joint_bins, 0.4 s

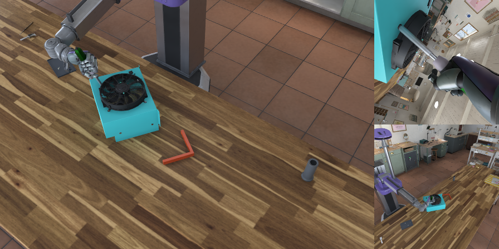R joints -5 81 253 -89 88 1, 792 291 260, 56 82 -9, -81 57 14, 0, tips 35 64 102, 19 32 75, 6 29 74, -7 27 69, -18 29 64. Torso joints 650. Base. Camera 1492 1259 1344, -51 -37 -77, -59 81 0

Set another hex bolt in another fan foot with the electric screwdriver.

129 128 125 128 129 128 0 128 128 128 128 128 128 128 128 128 128 128 128 128 128 128 128 128 128 128
